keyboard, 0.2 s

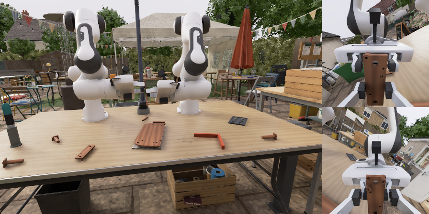R -90 101 755, 99 0 15, 13 -50 -86, 48. L -58 125 745, -99 1 -12, -10 50 86, 32. Camera 380, -1 25 97, 100 3 0

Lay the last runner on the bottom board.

R> a20 f6 s3 k1 j1 z10 L> d5 f5 w5 k1 e1 l1 x32
